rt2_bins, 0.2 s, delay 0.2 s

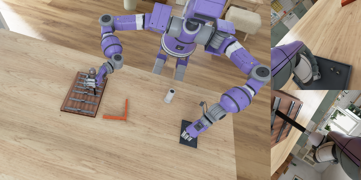R 578 -483 165, 38 -92 -6, 92 39 -5, 0, tips 35 64 102, 20 38 68, 5 36 68, -9 33 62. L 619 140 -1, 4 -3 -100, -77 64 -5, 0, tips 18 -39 106, 19 -54 108, 7 -44 74, -10 -41 66. Base. Camera 1077 -156 902, -59 -5 -81, -26 96 13

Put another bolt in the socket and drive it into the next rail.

0 128 128 128 128 128 128 255 128 128 128 128 128 128 128 128 128 128 128 128 128 128 132 128 128 128 254 128 129 128 128 128 128 128 128 128 128 128 128 128 128 128
